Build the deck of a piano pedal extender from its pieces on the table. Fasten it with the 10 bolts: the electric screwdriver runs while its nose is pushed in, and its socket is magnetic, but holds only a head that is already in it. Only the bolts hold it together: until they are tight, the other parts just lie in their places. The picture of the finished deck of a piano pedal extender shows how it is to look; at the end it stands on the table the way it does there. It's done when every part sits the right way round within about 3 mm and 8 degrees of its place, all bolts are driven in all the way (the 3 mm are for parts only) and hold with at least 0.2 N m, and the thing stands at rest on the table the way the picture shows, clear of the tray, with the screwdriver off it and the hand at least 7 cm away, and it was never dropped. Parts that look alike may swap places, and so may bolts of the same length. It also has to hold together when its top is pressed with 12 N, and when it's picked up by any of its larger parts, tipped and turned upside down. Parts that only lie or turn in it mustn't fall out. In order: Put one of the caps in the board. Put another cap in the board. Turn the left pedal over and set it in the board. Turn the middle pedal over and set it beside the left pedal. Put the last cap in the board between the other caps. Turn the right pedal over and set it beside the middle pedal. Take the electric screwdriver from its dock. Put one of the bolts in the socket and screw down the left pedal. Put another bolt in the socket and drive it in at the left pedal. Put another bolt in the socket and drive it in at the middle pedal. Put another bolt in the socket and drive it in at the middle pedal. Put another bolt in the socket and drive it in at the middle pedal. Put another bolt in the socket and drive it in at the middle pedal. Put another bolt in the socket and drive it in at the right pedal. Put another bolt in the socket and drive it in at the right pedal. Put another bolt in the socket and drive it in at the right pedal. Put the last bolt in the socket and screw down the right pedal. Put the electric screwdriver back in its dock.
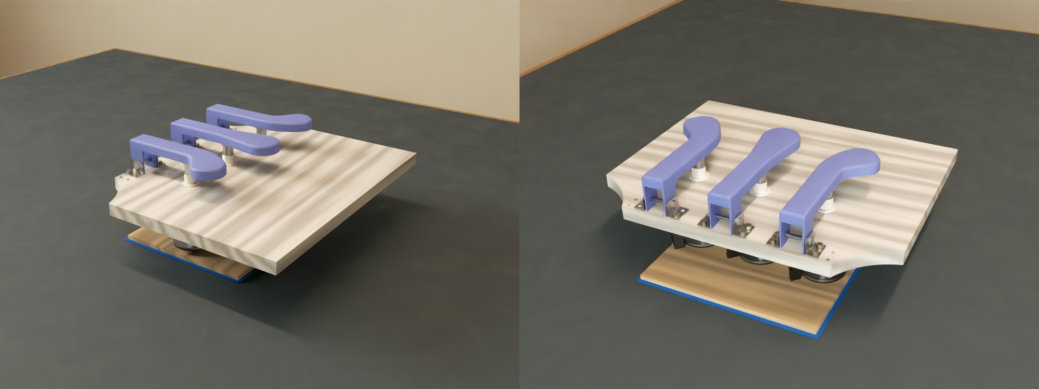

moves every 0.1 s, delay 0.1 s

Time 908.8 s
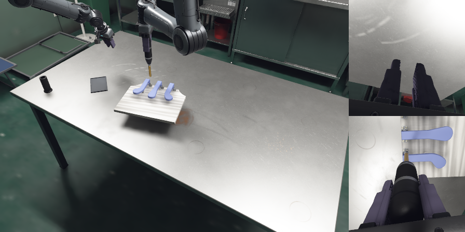C542 R465644533497600501484500401036e513596455 L406680602517590539408500540021e338584531

R499492500
hold
hold
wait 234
B500502503
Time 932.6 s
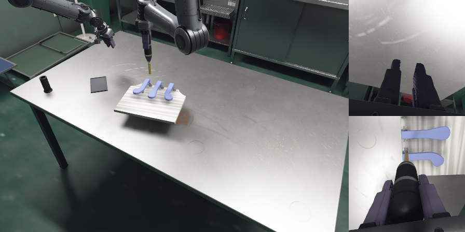C542 R465642533497600501484500401036e513596455 L406680602517590539408500540021e338584531

B501506509
B502511518
R499498501 B502516527
B503522536
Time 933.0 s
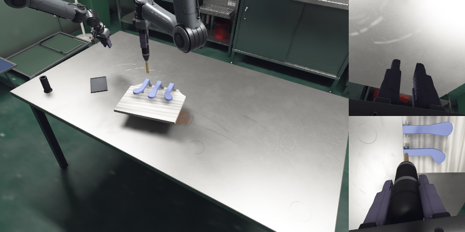C542 R461642536497600501488500401036e512596459 L398680602516590540407500536021e334584530

B504527544
B504532552
B504536558
B504539564
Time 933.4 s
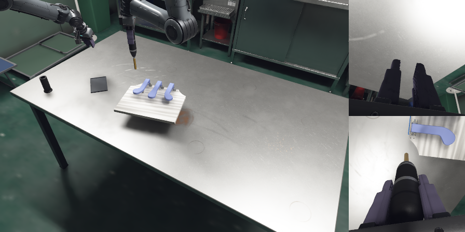C542 R438642546497600500504500400036e501596480 L366680601509590542402500520021e314584518

B504542569
B504545574
R499499500 B504547577
B504548579
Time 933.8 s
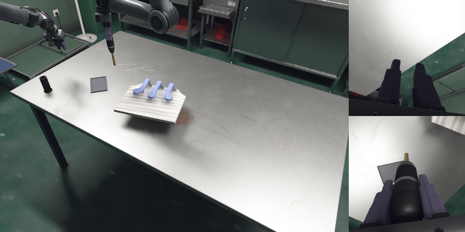C542 R411642553497600500524500403036e488596497 L329680593501590543400500501021e297584505

B504549580
B504549580
B504548579
B504547577
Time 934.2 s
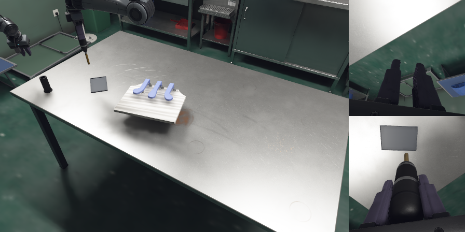C542 R375642554497600499547500412036e464596518 L286680573490590542403500476021e277584479

B504545574
B504542570
B504539565
B504536559
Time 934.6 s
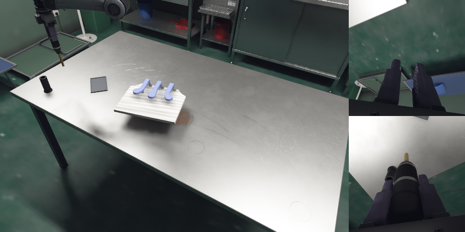C542 R340642546498600498567500426036e431596535 L250680542480590538412500453021e262584445

B504532552
B504527545
B503522538
B502518529
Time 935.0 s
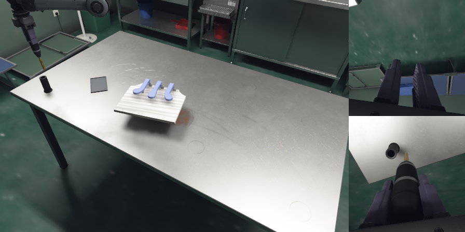C542 R321642538498600498577500436036e413596539 L232680521475590535419500441021e258584427

B502512520
B501506511
hold
hold
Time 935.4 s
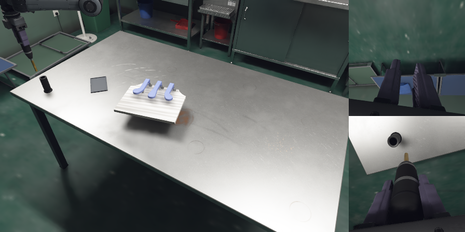C542 R316642535498600498579500439036e408596540 L228680515474590534422500438021e258584422

hold
hold
hold
hold
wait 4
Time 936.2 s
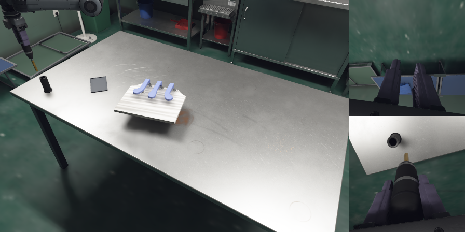C542 R317642535498600498579500439036e408596540 L228680515474590534422500438021e258584422

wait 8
R499499503500502500500
R497502515500508500500
R494506527499513501500
R492512531499515501500
R494518526499513501500
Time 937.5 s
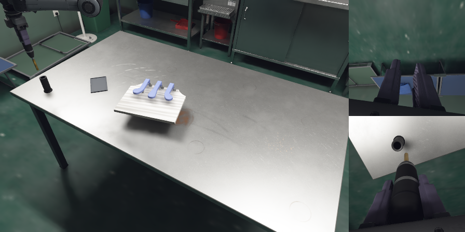C542 R315643541497600497572500431036e407596537 L228680515474590534422500438021e258584422

R497522515500508501500
R500521504
R501512500
R500503500
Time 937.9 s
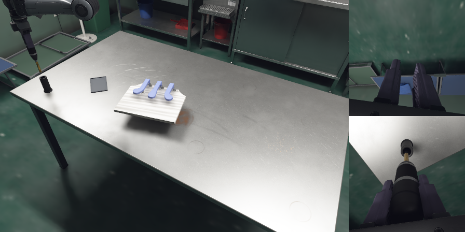C542 R314653549496600497563500422036e404597530 L228680515474590534422500438021e258584422

hold
hold
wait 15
R500500500
R500509499
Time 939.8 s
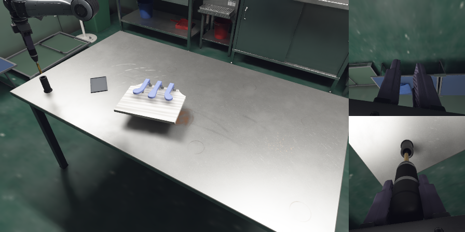C542 R314654549496600497563501422036e404597529 L228680515474590534422500438021e258584422

R499518498
R499519498
R500514499
R501512500
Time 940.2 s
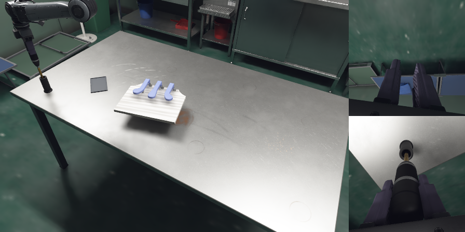C542 R313661548496600497563500422036e402597526 L228680515474590534422500438021e258584422

R500514500
R500515500
R500517500
R500520500
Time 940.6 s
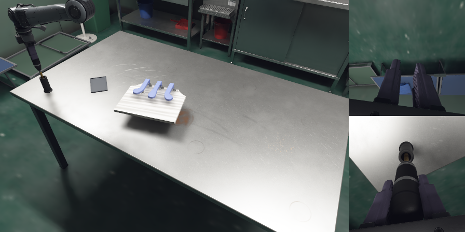C542 R314668548496600497563501422036e401597522 L228680515474590534422500438021e258584422

R500522500
R500520500
R500516500e491500493
R500511501
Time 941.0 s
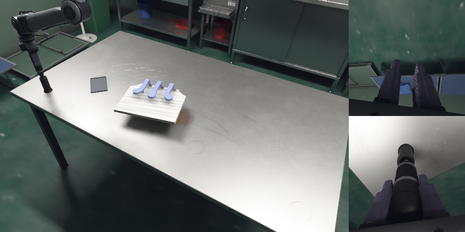C542 R314678548496600497563501422036e396597518 L228680515474590534422500438021e258584422

R500507500
R500504500
R500503500
R500502500
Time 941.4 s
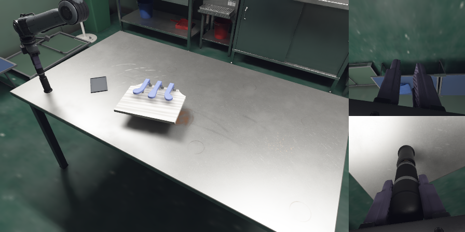C542 R314681548496600498563501422036e395597517 L228680515474590534422500438021e258584422

R500501499
R500501499
R500502499
R500502499499500500500
hold
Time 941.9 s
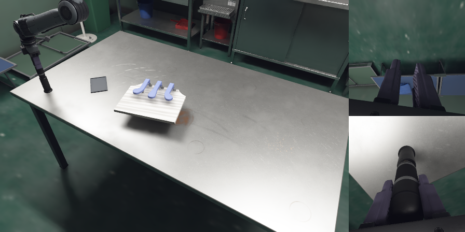C542 R314682548496600498563501422036e395597517 L228680515474590534422500438021e258584422

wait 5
R500502499499500500524
R500503499
hold
hold
hold
hold
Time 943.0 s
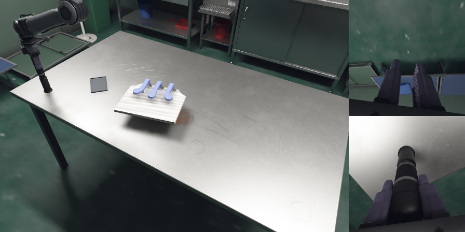C542 R314682548496600497563500422036e394597517 L228680515474590534422500438021e258584422

hold
hold
hold
hold
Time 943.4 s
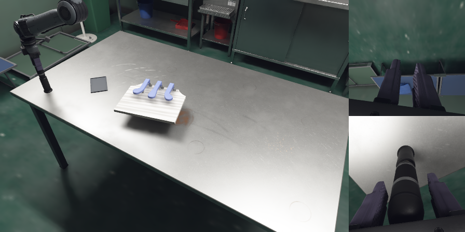C542 R314682548496600497563500422060e394597517 L228680515474590534422500438021e258584422

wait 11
R500499500
R500488500
R500474500
R500462500
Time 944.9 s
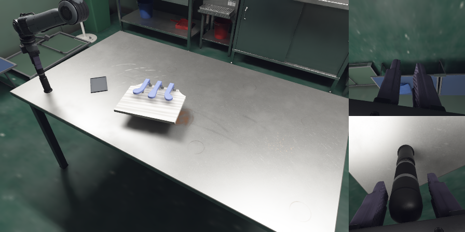C542 R314677548496600497563500422060e397597518 L228680515474590534422500438021e258584422

R500456500
R500461500
R500470500
R500482499
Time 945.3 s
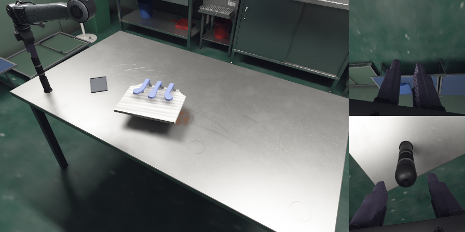C542 R314662548496600497563500422060e401597524 L228680515474590534422500438021e258584422

hold
hold
hold
hold
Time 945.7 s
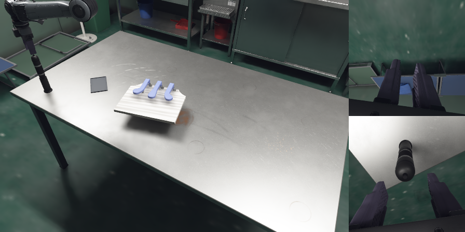C542 R314658548496600497563500422060e403597526 L228680515474590534422500438021e258584422

hold
hold
hold
hold
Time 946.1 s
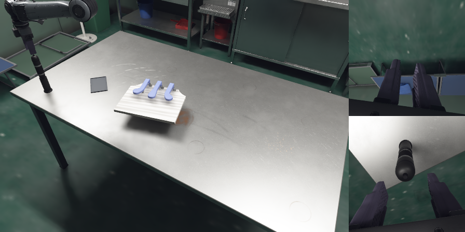C542 R314659548496600497563500422060e403597526 L228680515474590534422500438021e258584422

hold
hold
hold
hold
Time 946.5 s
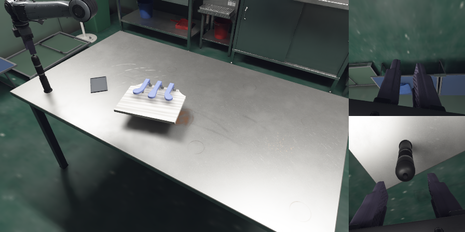C542 R314659548496600497563500422060e403597526 L228680515474590534422500438021e258584422

done
